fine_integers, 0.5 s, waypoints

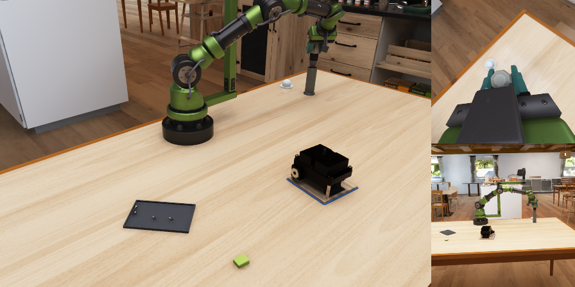R 33 621 187, -54 40 -74, 60 80 -1, 35. Camera 875 -647 553, -66 58 -48, 66 75 0
3289,62124,18665,-7705,-22944,-2886,3503

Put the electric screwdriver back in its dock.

3245,62048,18213,-7722,-22950,-2883,41
